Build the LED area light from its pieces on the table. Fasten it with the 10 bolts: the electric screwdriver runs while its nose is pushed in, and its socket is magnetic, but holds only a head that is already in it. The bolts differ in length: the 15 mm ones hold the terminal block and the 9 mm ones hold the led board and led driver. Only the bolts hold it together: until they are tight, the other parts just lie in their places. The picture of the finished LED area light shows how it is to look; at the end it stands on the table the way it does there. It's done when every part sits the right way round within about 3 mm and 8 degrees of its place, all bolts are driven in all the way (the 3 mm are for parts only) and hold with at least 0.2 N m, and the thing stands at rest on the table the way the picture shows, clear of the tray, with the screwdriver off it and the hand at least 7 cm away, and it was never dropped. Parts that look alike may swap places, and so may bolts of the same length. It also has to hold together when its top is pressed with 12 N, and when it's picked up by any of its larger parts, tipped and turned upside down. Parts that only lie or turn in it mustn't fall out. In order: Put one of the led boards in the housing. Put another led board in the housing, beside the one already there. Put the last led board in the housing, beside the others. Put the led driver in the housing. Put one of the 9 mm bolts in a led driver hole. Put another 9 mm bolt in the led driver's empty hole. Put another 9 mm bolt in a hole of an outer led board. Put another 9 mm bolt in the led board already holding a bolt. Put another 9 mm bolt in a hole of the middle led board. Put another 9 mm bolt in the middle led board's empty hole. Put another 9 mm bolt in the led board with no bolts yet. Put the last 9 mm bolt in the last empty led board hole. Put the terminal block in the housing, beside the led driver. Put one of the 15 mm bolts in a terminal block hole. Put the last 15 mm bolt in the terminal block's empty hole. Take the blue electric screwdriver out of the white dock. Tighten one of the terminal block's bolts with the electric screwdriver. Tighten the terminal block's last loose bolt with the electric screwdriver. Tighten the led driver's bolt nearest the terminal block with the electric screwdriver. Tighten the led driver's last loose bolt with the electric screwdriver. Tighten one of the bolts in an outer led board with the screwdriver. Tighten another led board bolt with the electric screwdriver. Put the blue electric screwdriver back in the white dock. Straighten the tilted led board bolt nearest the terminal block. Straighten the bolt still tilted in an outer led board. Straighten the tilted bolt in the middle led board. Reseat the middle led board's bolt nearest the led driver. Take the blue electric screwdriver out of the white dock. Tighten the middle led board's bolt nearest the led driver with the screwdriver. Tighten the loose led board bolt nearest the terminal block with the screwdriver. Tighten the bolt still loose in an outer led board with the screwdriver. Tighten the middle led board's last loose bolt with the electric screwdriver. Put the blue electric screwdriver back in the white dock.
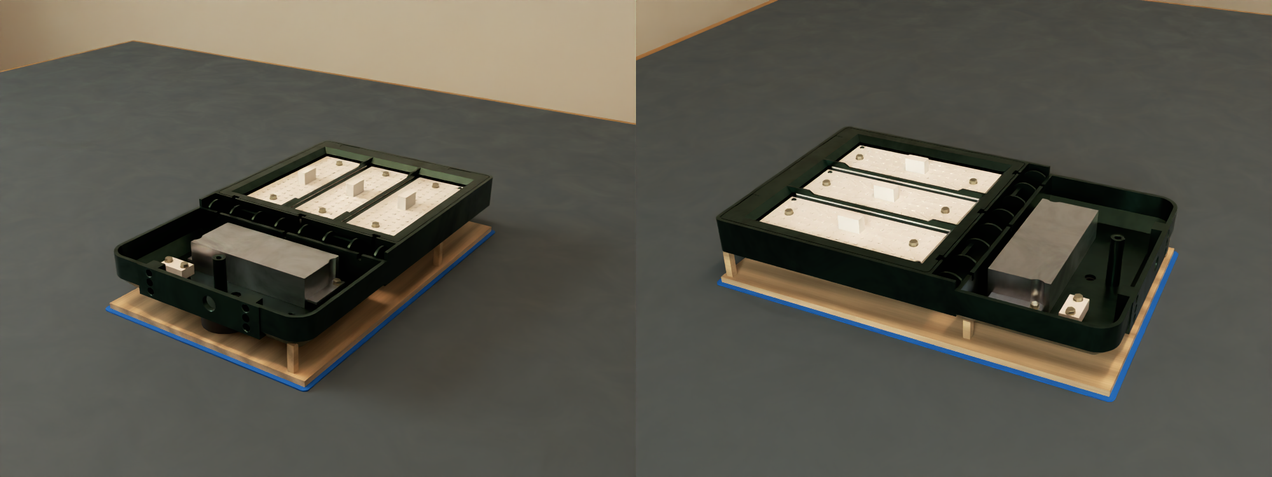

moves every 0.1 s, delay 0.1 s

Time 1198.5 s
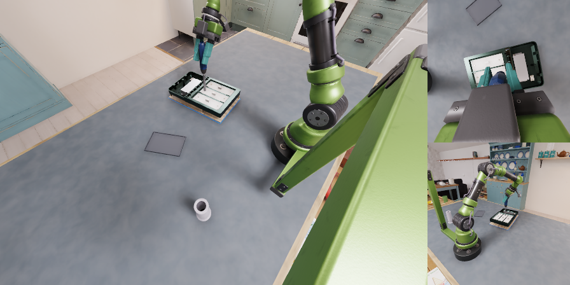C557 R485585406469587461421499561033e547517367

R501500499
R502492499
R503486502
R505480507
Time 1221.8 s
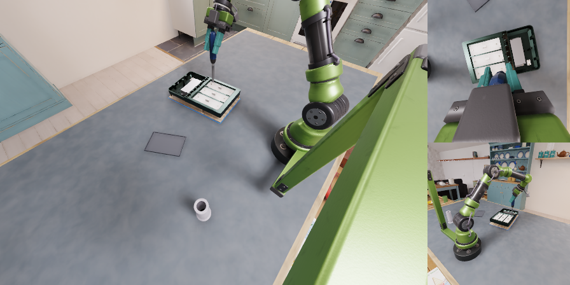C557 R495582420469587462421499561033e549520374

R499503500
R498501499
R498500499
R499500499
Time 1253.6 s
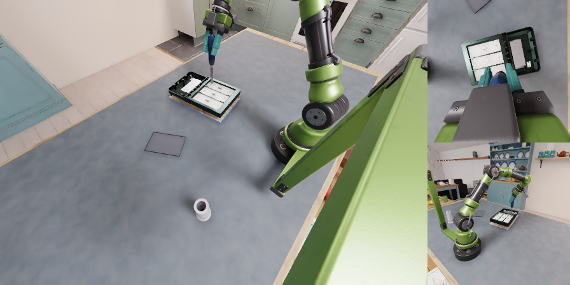C557 R494583419469587461421499561033e549520374

hold
hold
hold
hold
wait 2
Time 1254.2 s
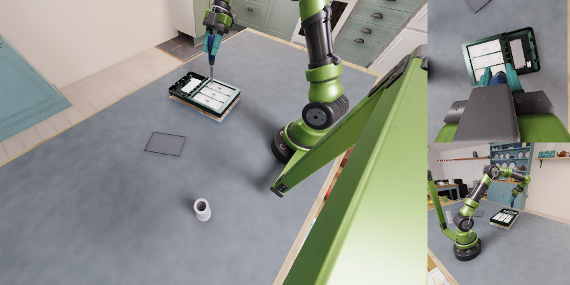C557 R494583419469587461421499561033e549520374

hold
hold
hold
hold
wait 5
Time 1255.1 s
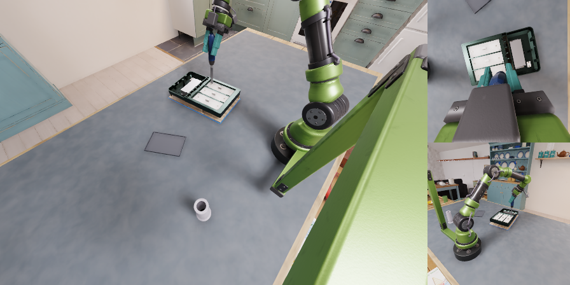C557 R494583419469587461421499561033e549520374

hold
hold
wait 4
R499500499
hold
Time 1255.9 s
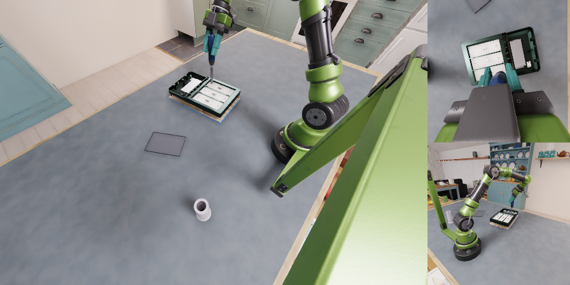C557 R494583419469587461421499561033e549520374

hold
hold
hold
hold
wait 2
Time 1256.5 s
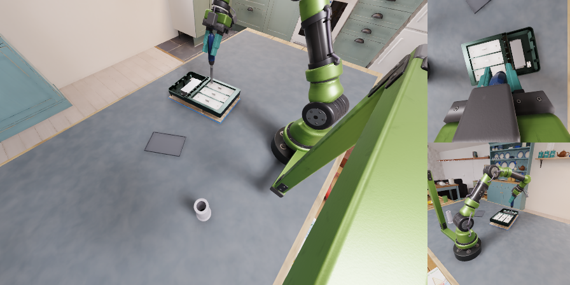C557 R494583419469587461421499561033e549520374

hold
hold
hold
hold
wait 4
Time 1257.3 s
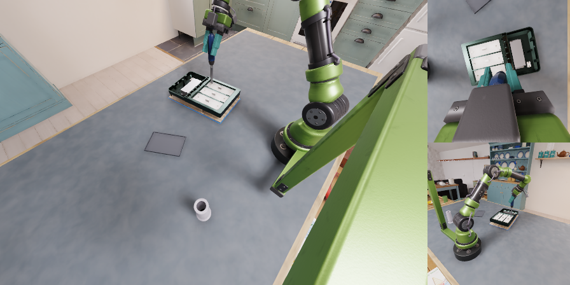C557 R494583419469587461421499561033e549520374

hold
hold
hold
hold
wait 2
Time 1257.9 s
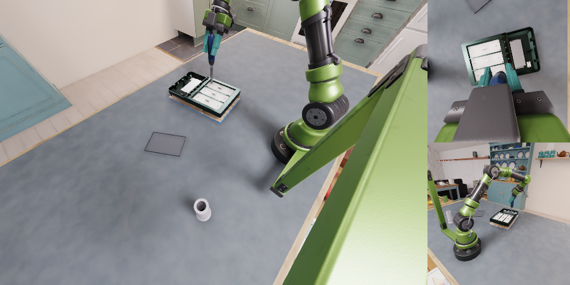C557 R494583419469587461421499561033e549520374

hold
hold
hold
hold
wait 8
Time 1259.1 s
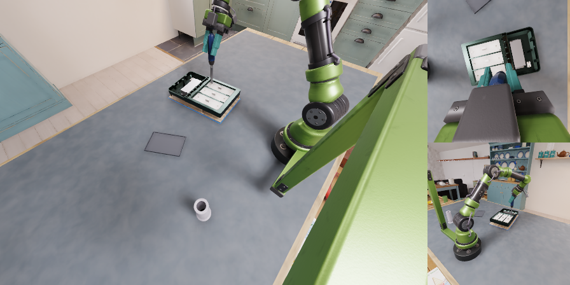C557 R494583419469587461421499561033e549520374

hold
hold
hold
hold
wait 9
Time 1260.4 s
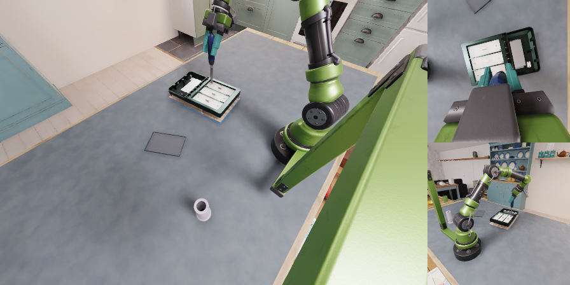C557 R494583419469587461421499561033e549520374

hold
hold
hold
R501501500
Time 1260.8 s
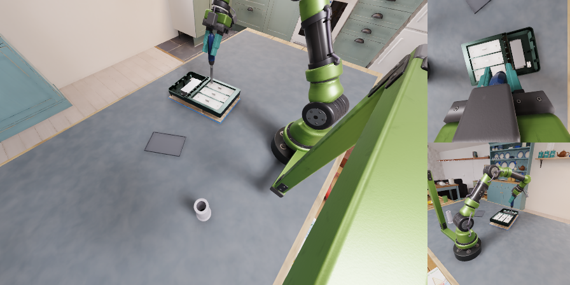C557 R494583419469587461421499561033e549520374

R501500501
R501499501
R500498500
R500495500
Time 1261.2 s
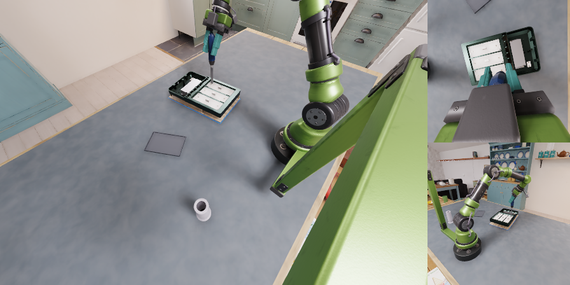C557 R494583419469587461421499561033e549520374

R500491500
R499490499
R498491497
R497492495
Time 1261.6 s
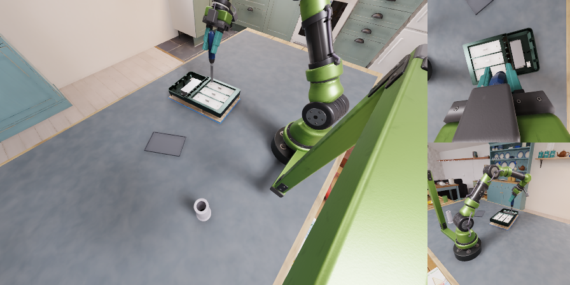C557 R494580419469587461421499561033e549520373

R497493494
R498496496
hold
hold
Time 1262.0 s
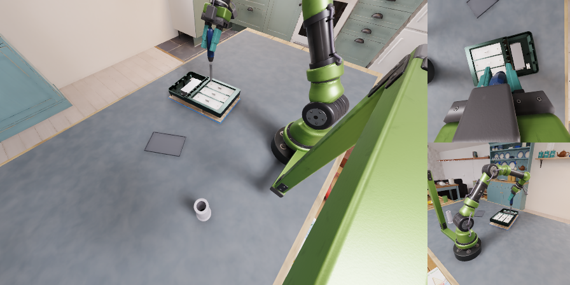C557 R493578417469587461421499561033e549519372

hold
R500499500
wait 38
R500503501
R501507502
R501508502
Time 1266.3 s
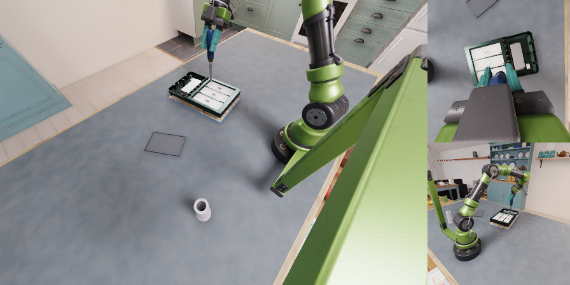C557 R493579417469587461421499561033e549519372

R501506502
R501504500
R501503500
R500502500
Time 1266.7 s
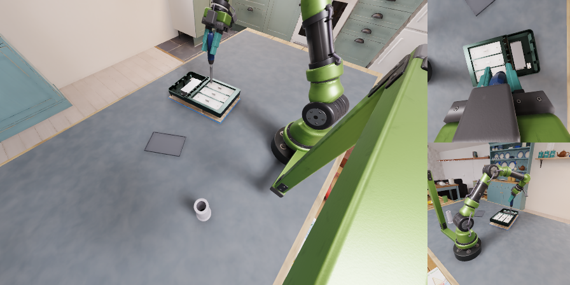C557 R493581417469587461421499561033e549519373

R500502500
hold
R499501500
R499500500
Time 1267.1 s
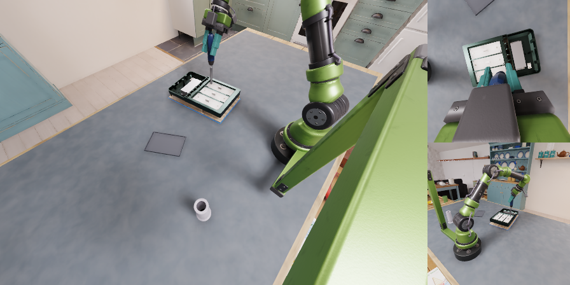C557 R493582417469587461421499561033e549520373

hold
R499499499
hold
hold
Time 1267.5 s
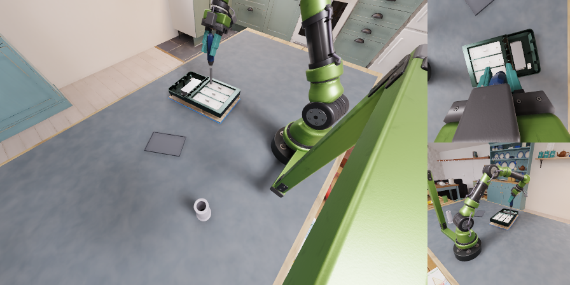C557 R493582417469587461421499561033e549520373

R500499499
hold
hold
R500500500
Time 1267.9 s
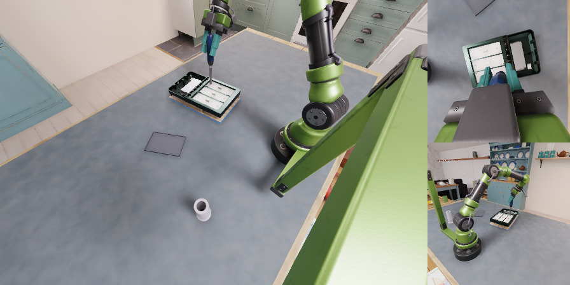C557 R492582417469587461421499561033e549519373

R500501500
hold
R500501500
hold
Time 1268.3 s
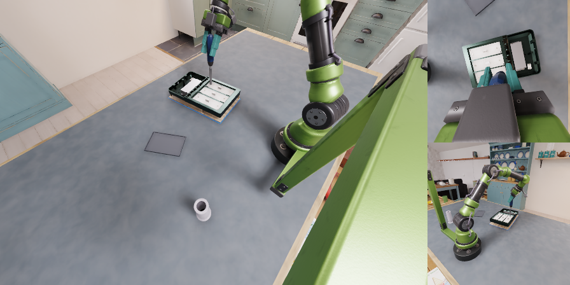C557 R492583417469587461421499561033e549519373

hold
hold
hold
hold
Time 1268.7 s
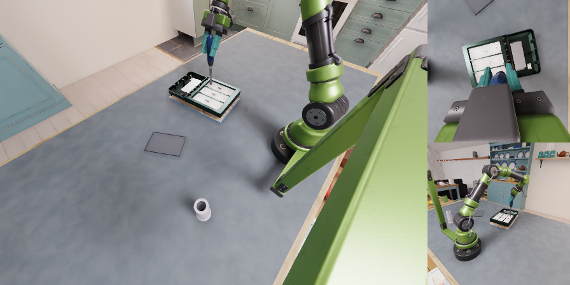C557 R492583417469587461421499561033e549519373

hold
hold
hold
hold
hold
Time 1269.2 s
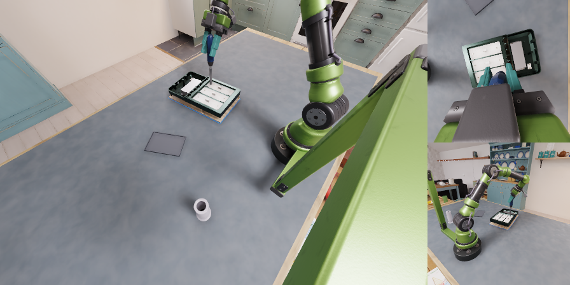C557 R492583417469587461421499561033e549519373

hold
hold
hold
hold
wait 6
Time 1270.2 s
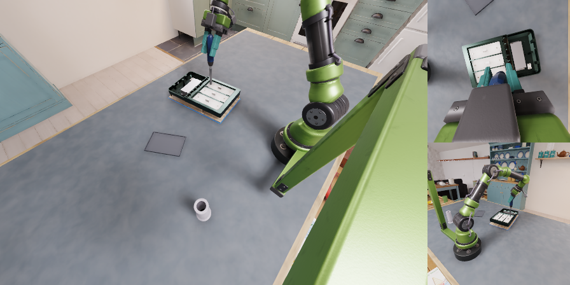C557 R492583417469587461421499561033e549519373

hold
hold
hold
hold
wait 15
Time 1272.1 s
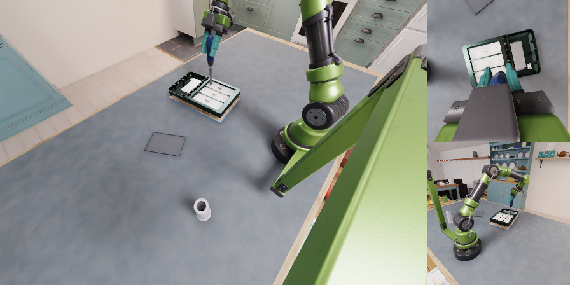C557 R492583417469587461421499561033e549519373

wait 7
R500500500
hold
hold
hold
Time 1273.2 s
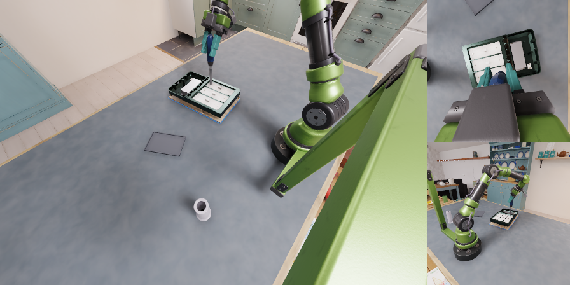C557 R492583417469587461421499561033e549519373

hold
R500500500
hold
hold
R500501500
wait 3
R501502499
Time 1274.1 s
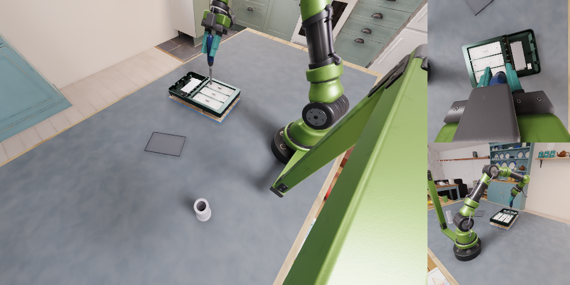C557 R492583417469587461421499561033e549520373

hold
R500502500
hold
R500503500
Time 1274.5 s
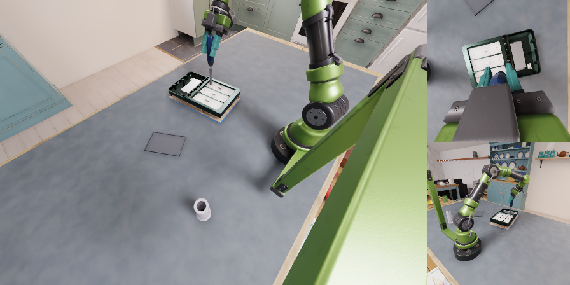C557 R493583417469587461421499561033e549519373

R500503500
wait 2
R500503501
hold
R500503500
hold
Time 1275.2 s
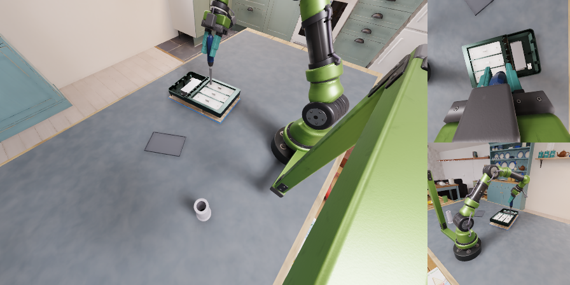C557 R493583417469587461421499561033e549520373

hold
hold
R500503500
hold
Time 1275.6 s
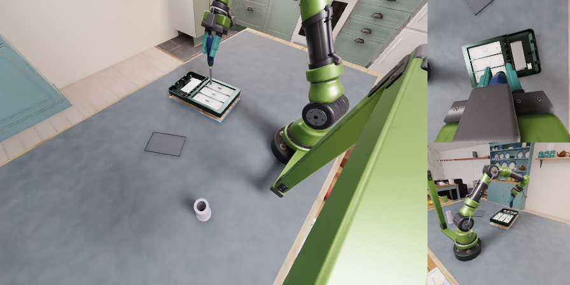C557 R492583417469587461421499561033e549520373

hold
R500504500
hold
hold
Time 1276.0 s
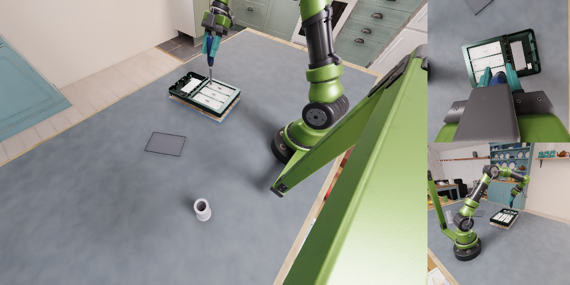C557 R493584417469587461421499561033e549520373

hold
R500504500
hold
hold
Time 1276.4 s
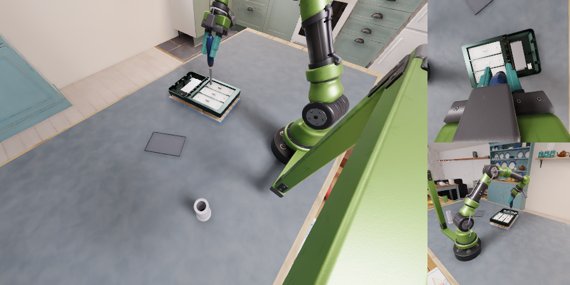C557 R492584417469587461421499561033e549520373

R500504500
hold
hold
hold
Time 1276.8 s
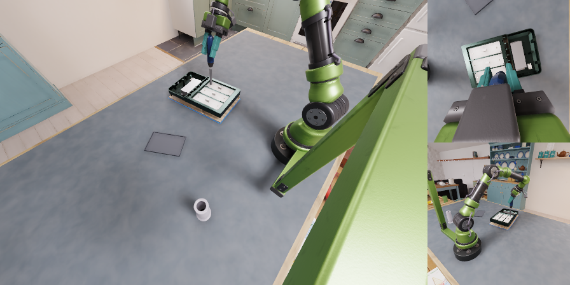C557 R492584417469587461421499561033e549520373

R500504500
hold
Re496500498
R500504500
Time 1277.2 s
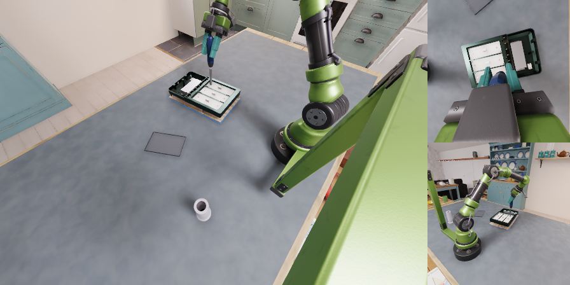C557 R492584417469587461421499561033e549520373

hold
hold
R500504500
R500505500
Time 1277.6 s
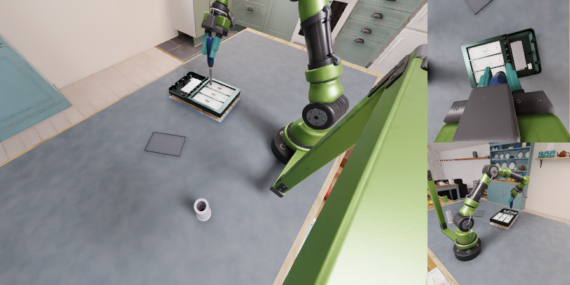C557 R492584417469587461421499561033e548520373

hold
hold
hold
hold
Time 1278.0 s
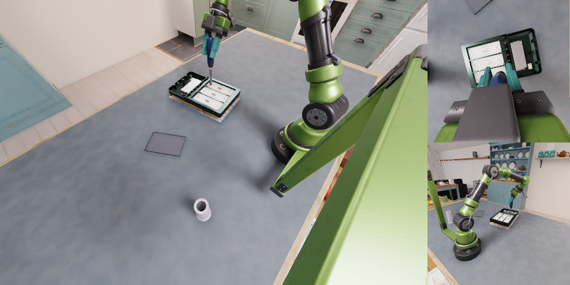C557 R492585417469587461421499561033e548520373

hold
hold
hold
hold
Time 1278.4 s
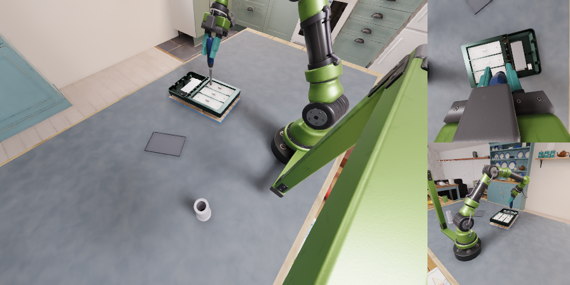C557 R492585417469587461420499561033e548520373

hold
hold
hold
hold
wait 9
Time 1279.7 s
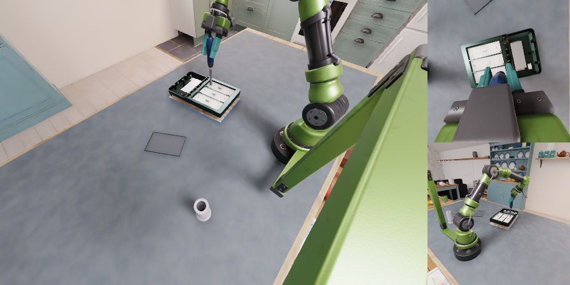C557 R492585417469587461421499561033e548520373

hold
hold
hold
hold
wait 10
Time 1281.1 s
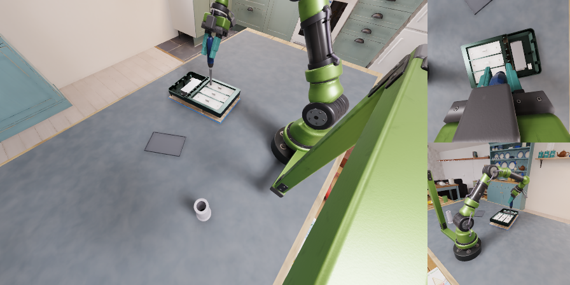C557 R492585417469587461421499561033e548520373

hold
hold
hold
hold
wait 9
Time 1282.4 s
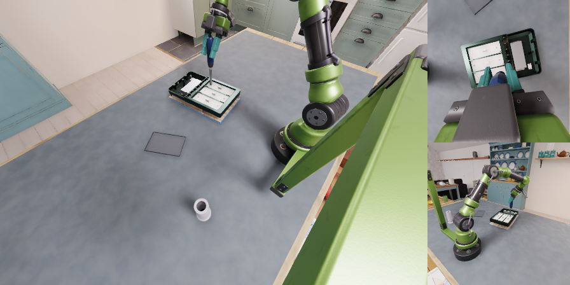C557 R492585417469587461421499561033e548520373

hold
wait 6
R501497500
R501488499
R506484496
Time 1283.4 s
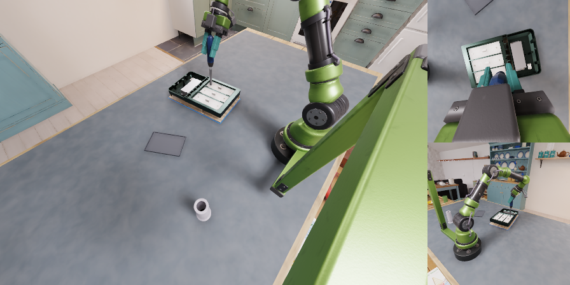C557 R492584417469587461421499561033e548520373

R513482492
R525488485
R535494477
R538497475
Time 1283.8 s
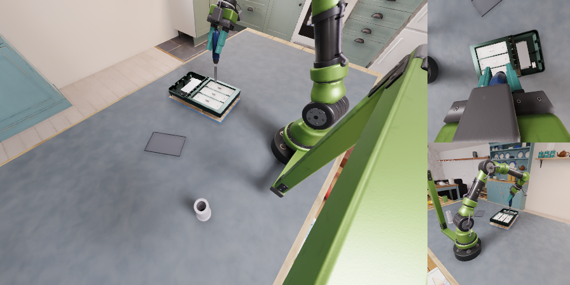C557 R500578412469587461421499561033e552515368

R535498478500499499500
R527500484
R519502490
R510502495
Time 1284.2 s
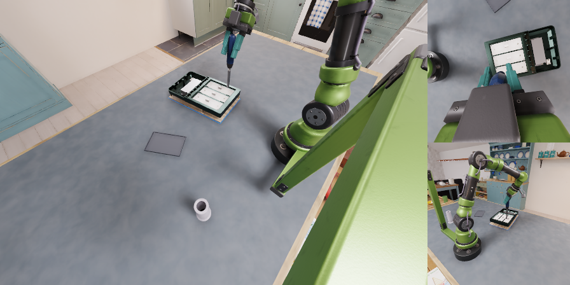C557 R513578403469587461421499561033e562508358

hold
hold
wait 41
R500500500
R501503499
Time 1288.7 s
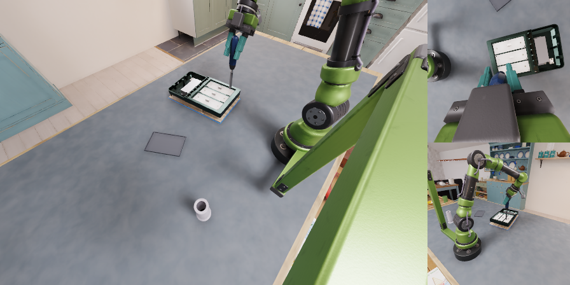C557 R515578402470587461420499560033e563507356

R501507499
R501507500500500501500
R501505500
R501503500
